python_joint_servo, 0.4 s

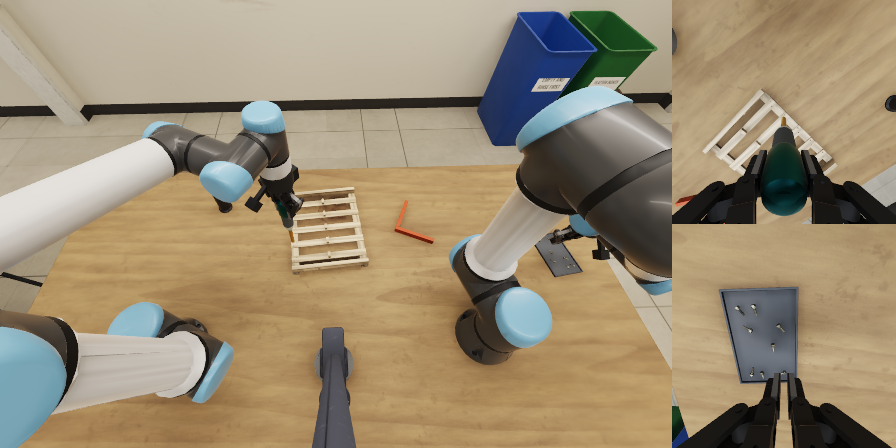R joints -75 -6 140 135 80 -82, 318 -706 80, 17 2 -99, -12 99 0, 7. L joints 27 -10 117 106 90 -13, 359 119 227, -1 1 -100, 64 77 0, 37. Camera -91 -2 850, 53 -2 -85, -3 -100 0
right.servo_j([-1.307, -0.100, 2.439, 2.362, 1.402, -1.427])
right.gripper.move(0.007)
left.servo_j([0.470, -0.168, 2.034, 1.858, 1.575, -0.226])
left.gripper.move(0.037)

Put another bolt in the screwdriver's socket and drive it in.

right.servo_j([-1.352, -0.011, 2.457, 2.467, 1.361, -1.497])
right.gripper.move(0.009)
left.servo_j([0.471, -0.168, 2.030, 1.854, 1.577, -0.225])
left.gripper.move(0.027)
